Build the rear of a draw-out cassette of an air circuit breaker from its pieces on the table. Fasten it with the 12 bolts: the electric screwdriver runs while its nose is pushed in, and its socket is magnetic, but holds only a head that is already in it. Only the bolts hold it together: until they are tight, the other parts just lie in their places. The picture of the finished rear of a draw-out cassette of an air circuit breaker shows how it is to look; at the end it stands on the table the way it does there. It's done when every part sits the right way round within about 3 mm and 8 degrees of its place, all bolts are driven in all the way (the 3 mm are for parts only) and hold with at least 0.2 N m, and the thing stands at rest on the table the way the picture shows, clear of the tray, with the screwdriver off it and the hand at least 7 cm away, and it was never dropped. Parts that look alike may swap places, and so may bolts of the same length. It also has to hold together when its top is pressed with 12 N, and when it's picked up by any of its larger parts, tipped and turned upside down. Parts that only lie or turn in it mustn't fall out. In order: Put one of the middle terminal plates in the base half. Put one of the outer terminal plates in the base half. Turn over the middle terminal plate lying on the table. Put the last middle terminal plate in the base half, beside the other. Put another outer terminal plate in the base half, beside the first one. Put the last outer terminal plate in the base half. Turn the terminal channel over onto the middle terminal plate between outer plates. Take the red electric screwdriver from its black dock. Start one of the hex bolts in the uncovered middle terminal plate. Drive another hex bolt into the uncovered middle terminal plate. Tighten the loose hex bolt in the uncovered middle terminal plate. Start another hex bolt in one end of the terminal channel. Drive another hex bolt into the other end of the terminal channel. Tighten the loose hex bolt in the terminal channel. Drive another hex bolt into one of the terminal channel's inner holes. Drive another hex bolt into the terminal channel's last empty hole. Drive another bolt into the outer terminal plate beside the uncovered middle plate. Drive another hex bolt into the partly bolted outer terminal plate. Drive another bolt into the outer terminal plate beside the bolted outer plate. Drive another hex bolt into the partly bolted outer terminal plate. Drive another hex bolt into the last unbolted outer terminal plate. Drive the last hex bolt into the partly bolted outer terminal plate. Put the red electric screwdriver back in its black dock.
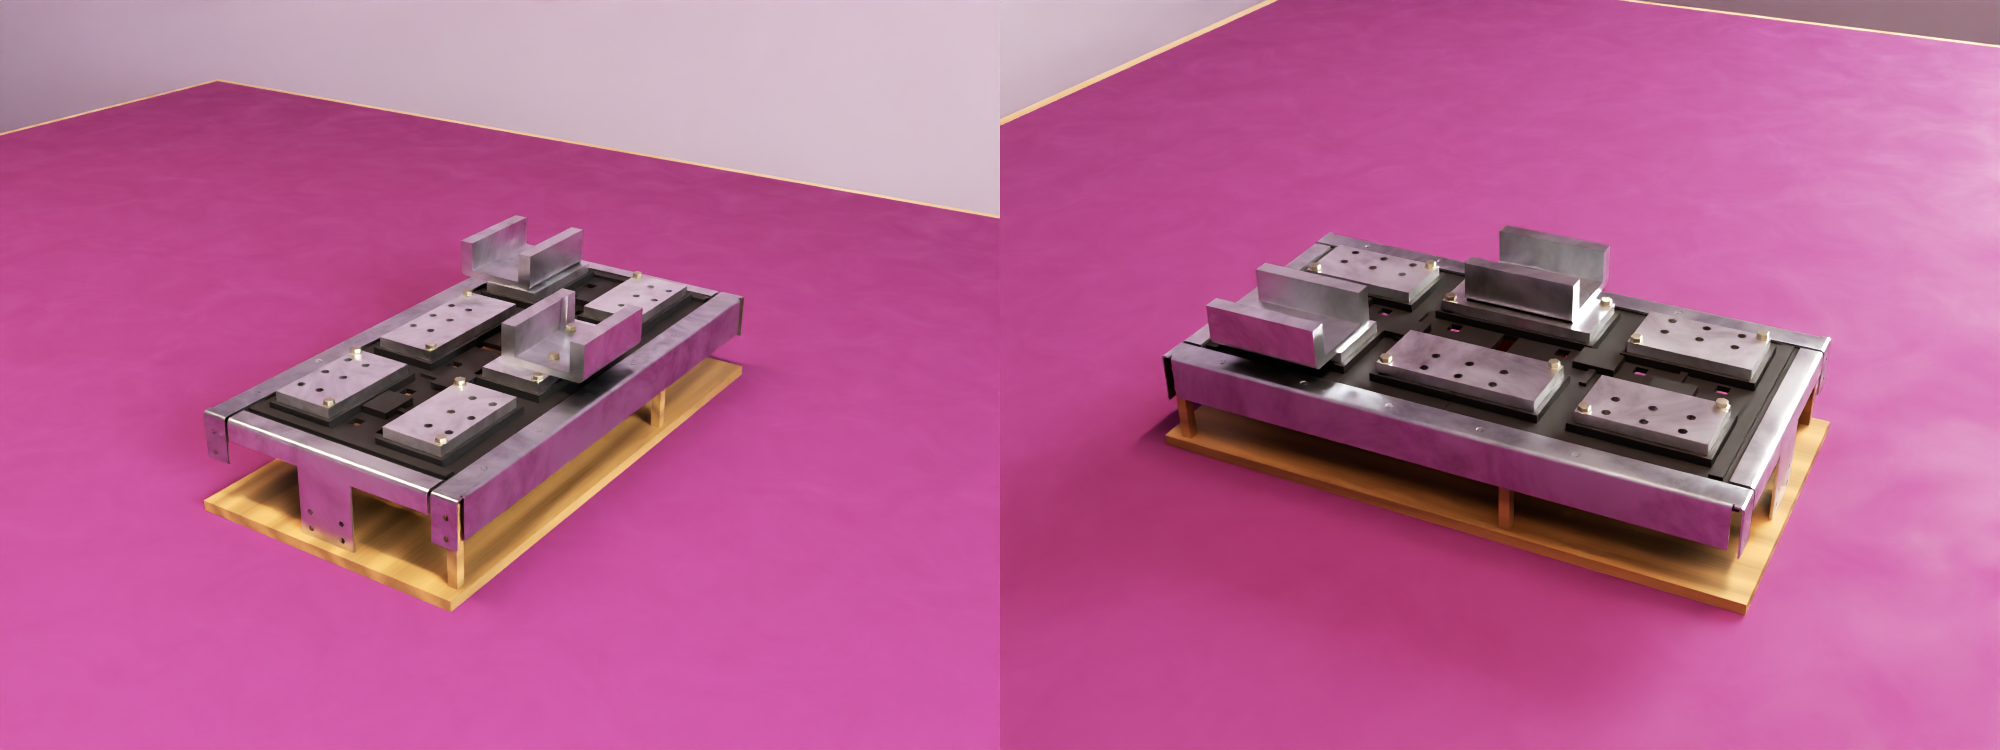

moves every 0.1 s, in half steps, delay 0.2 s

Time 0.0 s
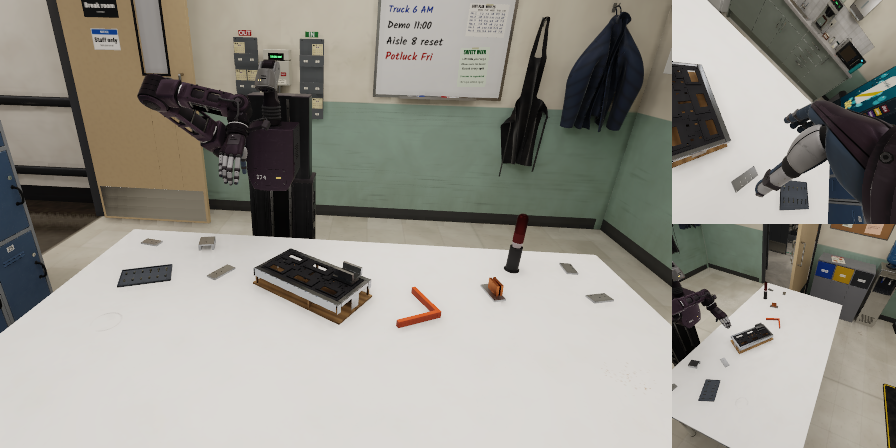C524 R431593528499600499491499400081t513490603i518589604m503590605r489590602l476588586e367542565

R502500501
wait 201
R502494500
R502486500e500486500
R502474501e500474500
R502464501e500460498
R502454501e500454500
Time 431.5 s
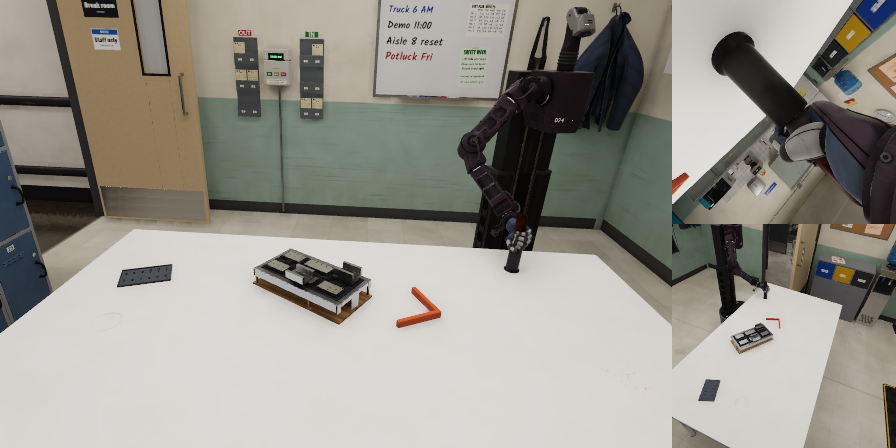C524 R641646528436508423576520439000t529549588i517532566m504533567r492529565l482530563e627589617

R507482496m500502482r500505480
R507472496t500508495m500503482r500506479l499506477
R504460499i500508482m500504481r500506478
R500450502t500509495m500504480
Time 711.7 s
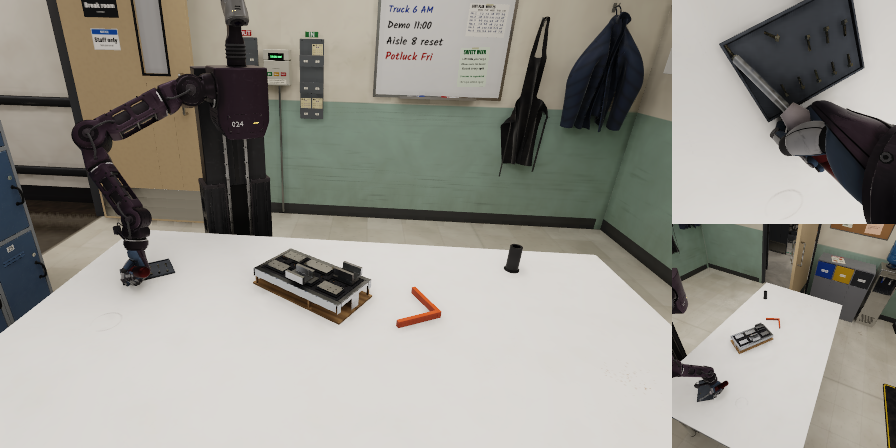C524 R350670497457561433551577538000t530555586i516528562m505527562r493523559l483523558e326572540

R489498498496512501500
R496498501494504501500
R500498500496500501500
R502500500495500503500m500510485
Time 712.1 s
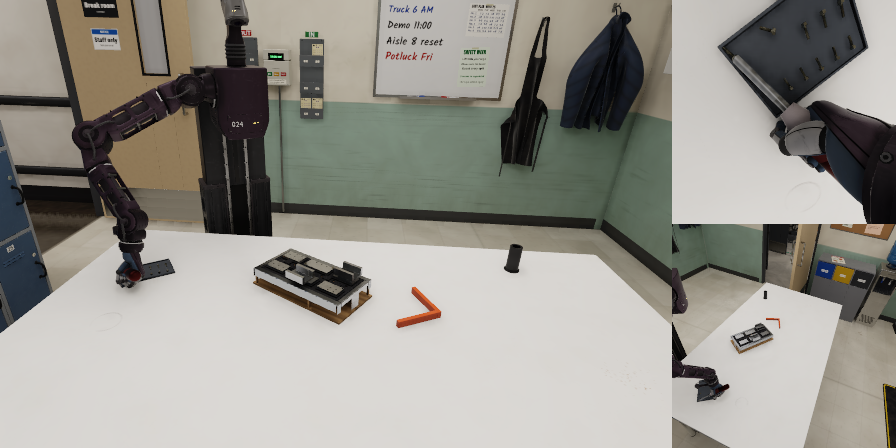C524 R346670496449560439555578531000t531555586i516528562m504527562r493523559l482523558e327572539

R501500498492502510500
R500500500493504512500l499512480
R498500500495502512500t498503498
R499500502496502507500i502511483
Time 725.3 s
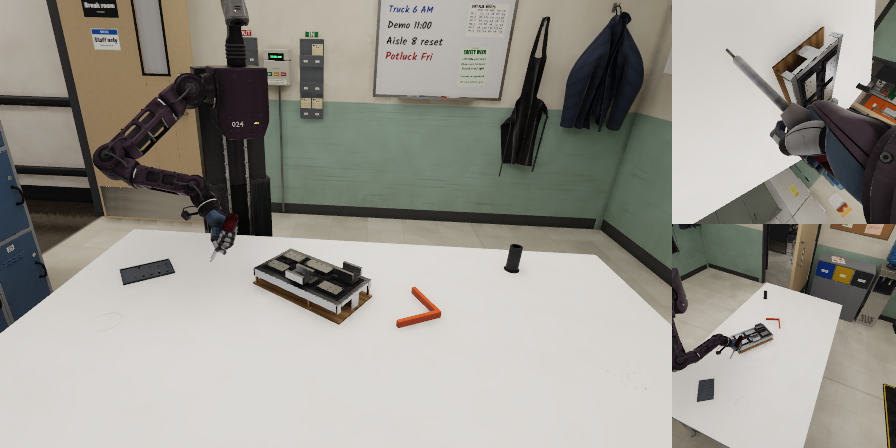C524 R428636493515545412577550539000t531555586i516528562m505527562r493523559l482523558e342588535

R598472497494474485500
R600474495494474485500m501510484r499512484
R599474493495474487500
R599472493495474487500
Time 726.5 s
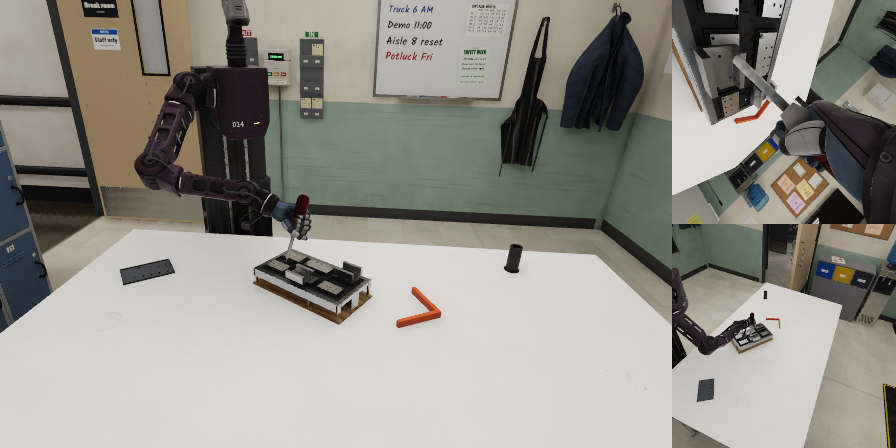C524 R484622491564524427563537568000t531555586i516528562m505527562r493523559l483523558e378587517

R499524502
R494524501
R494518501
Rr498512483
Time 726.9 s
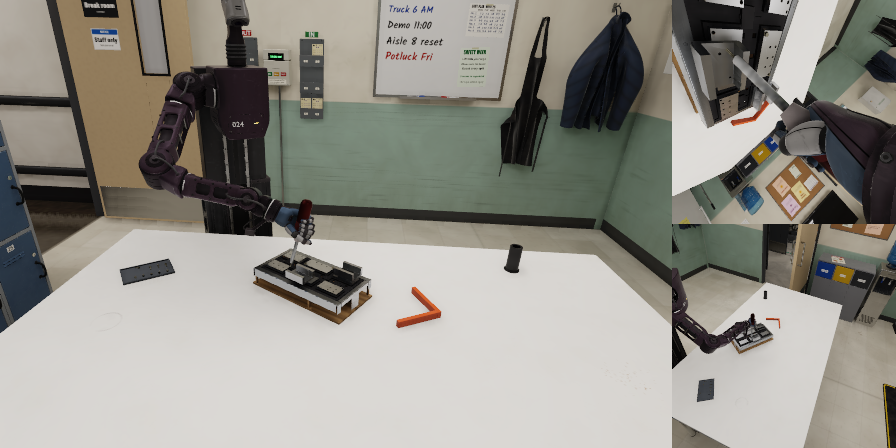C524 R486625491567522429562537570000t531555586i516528562m504527562r493523559l483523558e380587517

Rt498503498
R501498504500500502500
hold
hold
hold
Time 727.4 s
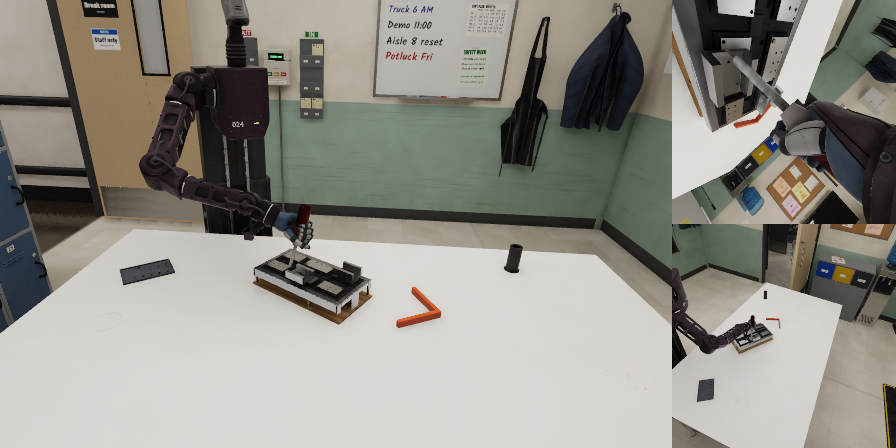C524 R485628491567522429562537570000t531555585i516528562m504527562r493523559l483523558e380588518

hold
Ri503510483
Rm500510485
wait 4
Ri502510483
hold
hold
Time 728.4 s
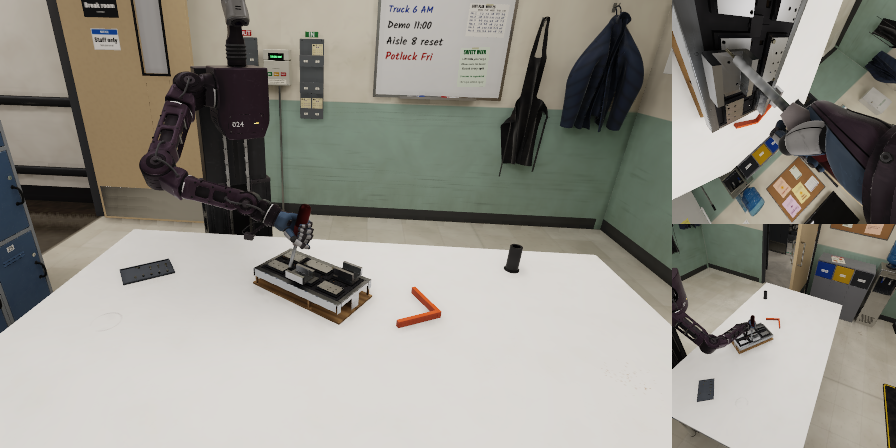C524 R485628491567522429562537570000t531555585i517528562m505527562r493523559l483523558e380587517

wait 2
Rl498512481
hold
R501500504
R501502506r499512483
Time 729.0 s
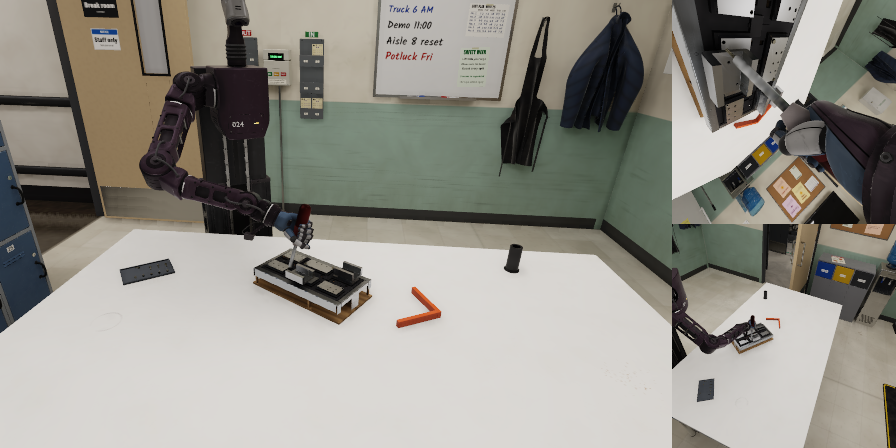C524 R485628491567522429562537570000t531555585i516528562m505527562r493523559l482523558e380587517

R502506508502498500500
R499506506
R499506504
hold
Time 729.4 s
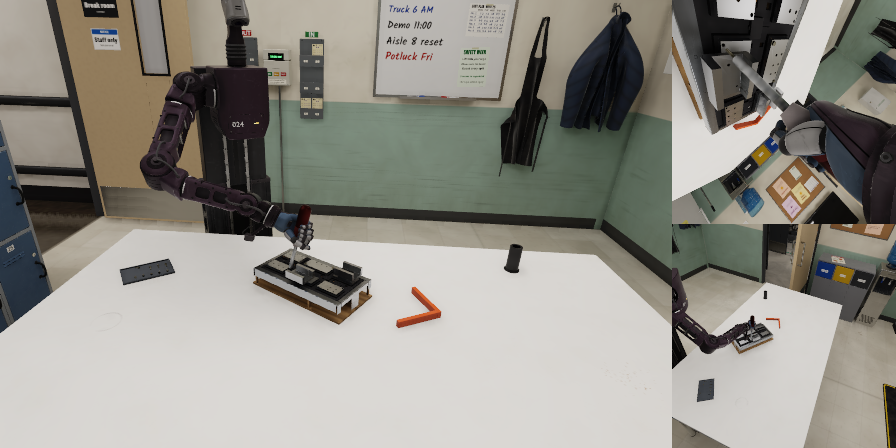C524 R485629492567523430561536570000t531555585i516528562m505527562r493523559l482523558e380588518

R501500504i501510482l499512480
R501500504
R501502504
R501502504
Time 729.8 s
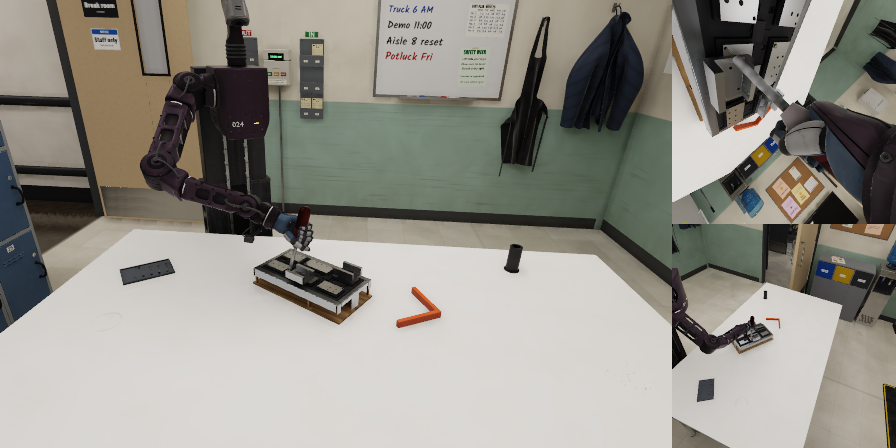C524 R485630492568523430561536570000t531555585i516528562m505527562r493523559l482523558e380588518

R499502504
R499502504
R499504504
hold
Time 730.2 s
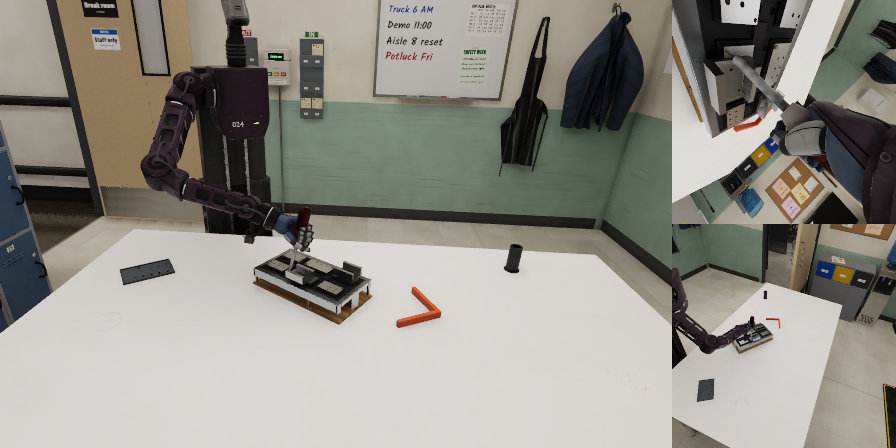C524 R485631492568522430561536570000t531555585i516528562m505527562r493523559l482523558e381588518

R499502504i502510483
R501496504t498502499
hold
hold
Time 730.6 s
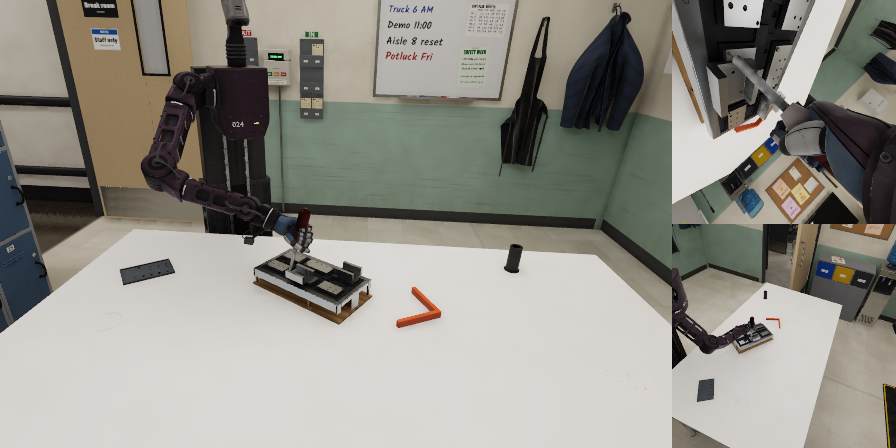C524 R485631492568522430561536570000t531555585i516528562m505527562r493523559l482523558e381589518

hold
Rt498503499l498511480
hold
hold
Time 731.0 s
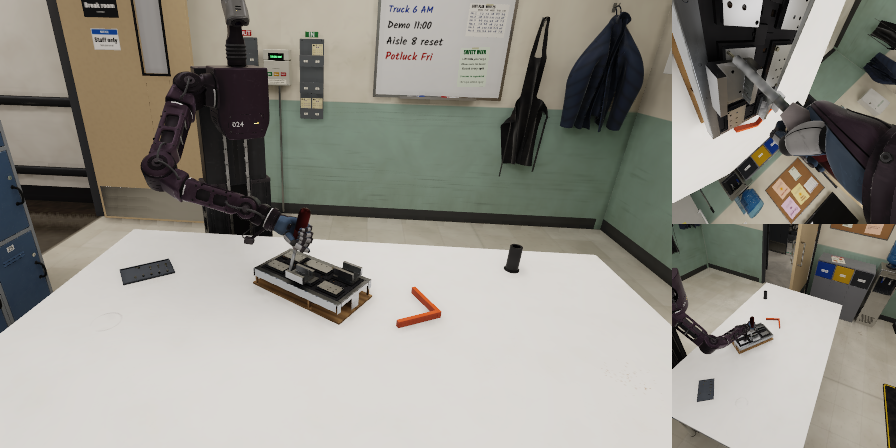C524 R485631492568522430561536570000t531555585i516528562m505527562r493523559l482523558e381589518

hold
hold
hold
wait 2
Rt498504498l499512480
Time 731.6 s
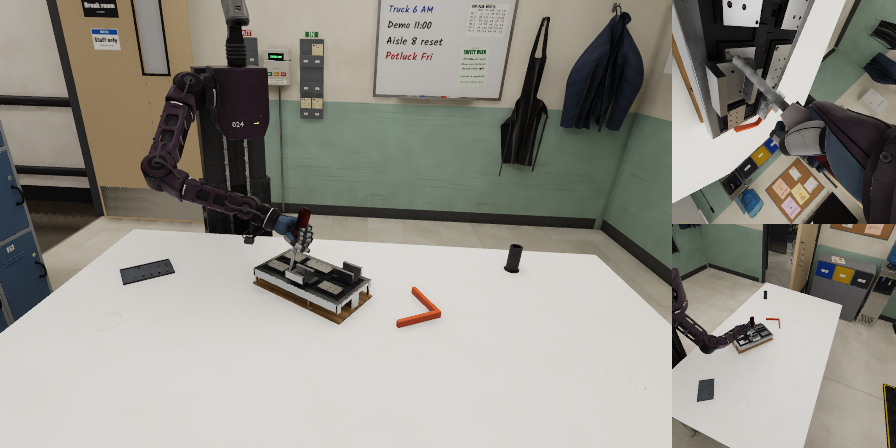C524 R485631492568522430561536570000t531554586i516528562m505527562r493523559l482523558e381589518

hold
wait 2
R499498502502502500500
R490496500503502493500l499512479
R484494500505502485500
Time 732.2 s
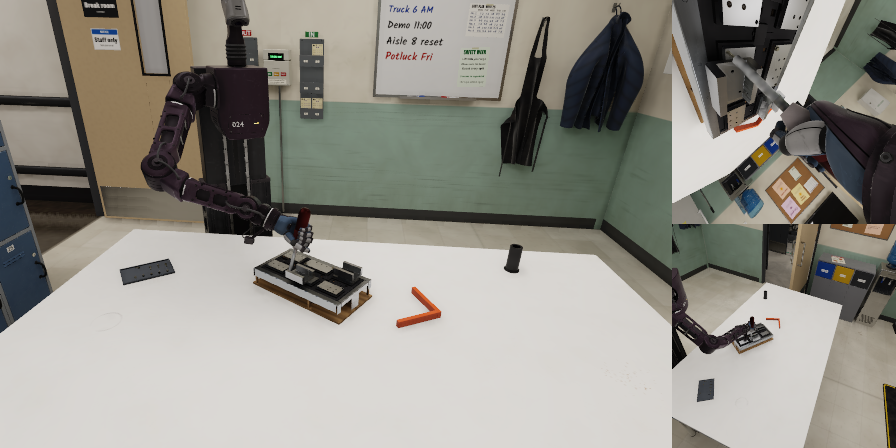C524 R485631492568522430561536570000t531555586i516528562m505527562r493523559l482523558e381589518

R480492501505502478500
R477492499505500476500t498504497i503510483
R477492499505500476500
R479494499504500481500
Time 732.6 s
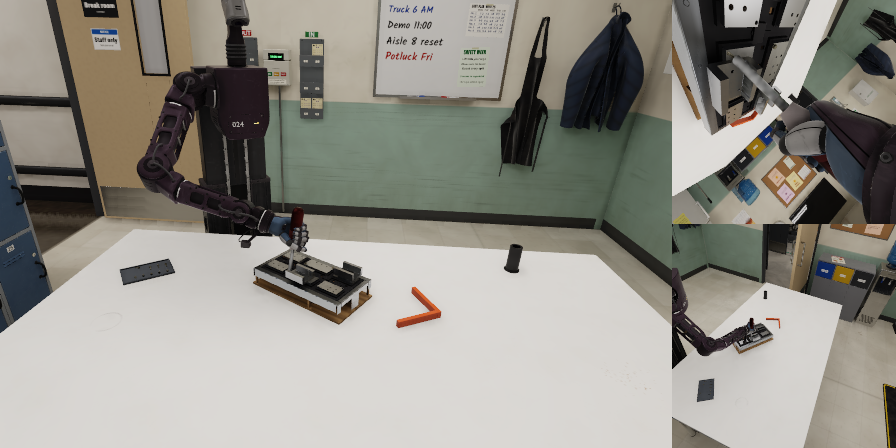C524 R481630491569516429566527570000t531555586i516528562m505527562r493523559l483523558e377590520

R484496500503500487500
R490496500503500493500
R496498501
R498500500i502510483
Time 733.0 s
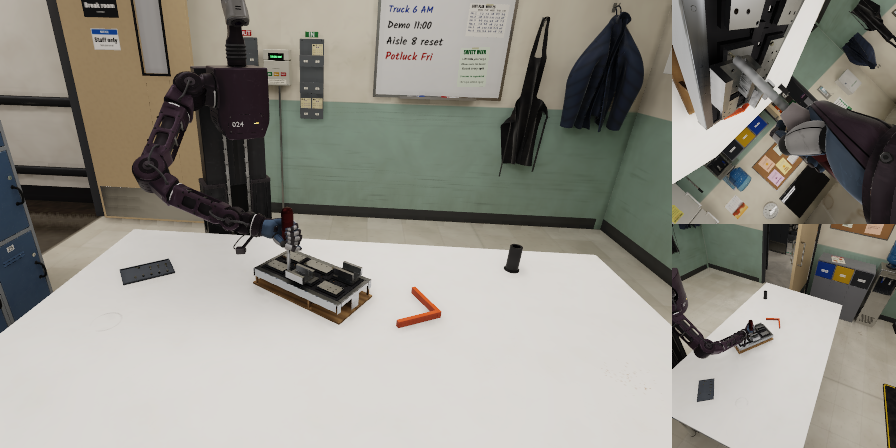C524 R478629490571509430568517571000t531555585i517528562m505527562r493523559l483523558e373591521

Rt498503499
hold
Rr498512484
Rt497503498l498512480
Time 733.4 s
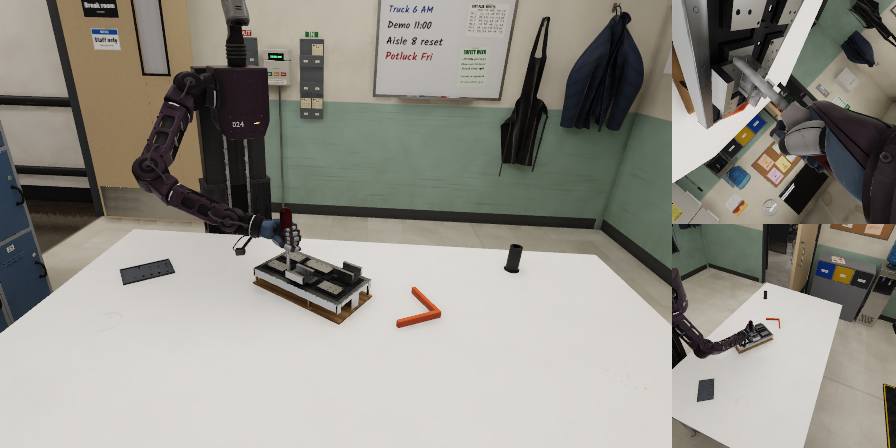C524 R477629490571508430569516571000t531555585i517528562m505527562r493523559l482523558e373591521

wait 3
Rm501510485
Rl499512480
Ri501510482m500510485
hold
hold
Rt498502499
hold
hold
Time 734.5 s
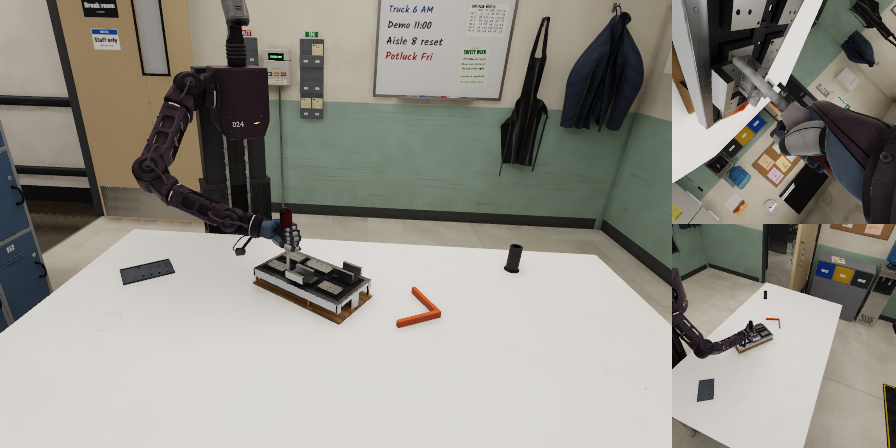C524 R477629490571508430569516571000t530555585i516528562m505527562r493523559l482523558e373591521

Rr499512483
hold
hold
R500500502i502510483
hold
R502500501
R505498503
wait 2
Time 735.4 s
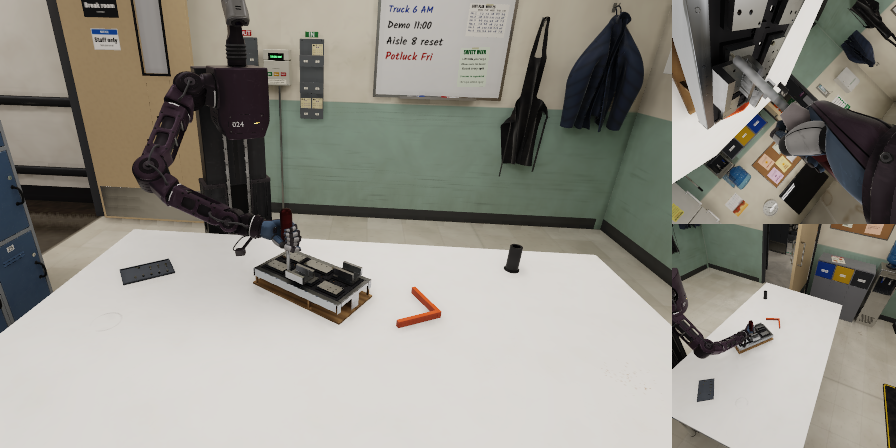C524 R477629490571508430569516571000t531555585i516528562m505527562r493523559l482523558e373591521

R499498504
hold
R497500503
Rt498503499
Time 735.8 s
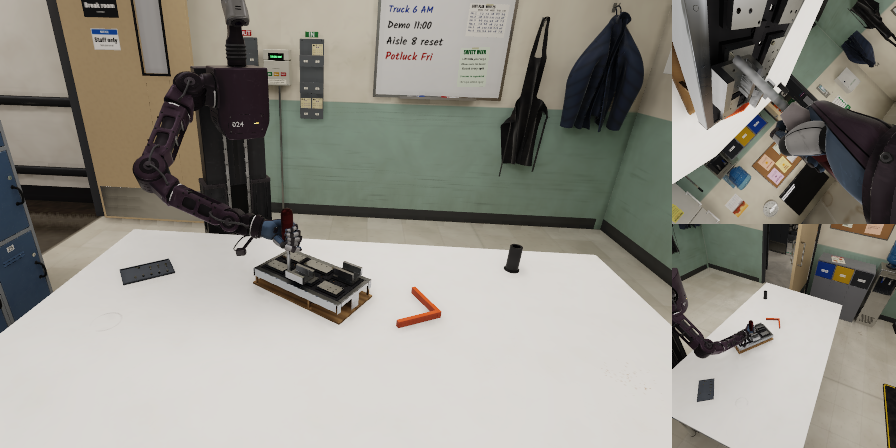C524 R478629490571509430569516571000t531555585i516528562m505527562r493523559l482523558e373591521

R498500500
Rm499510485
R502498501
hold
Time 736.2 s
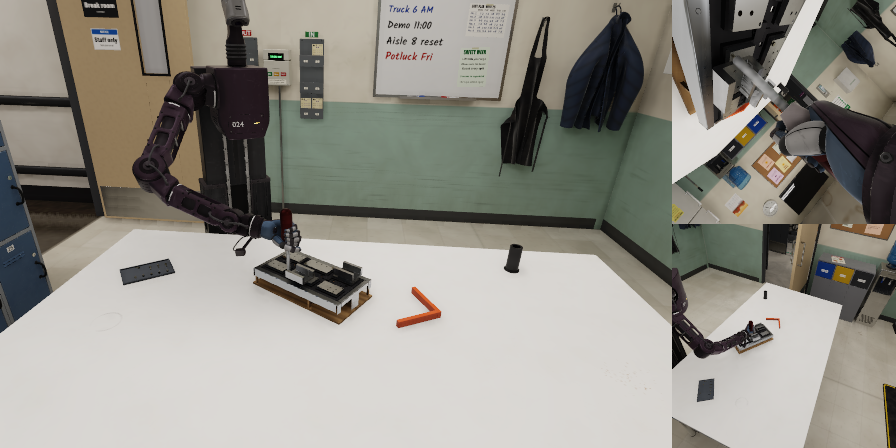C524 R477629490571508430569516571000t531555585i516528562m505527562r493523559l482523558e373591521

hold
R501498504m500510485
hold
hold
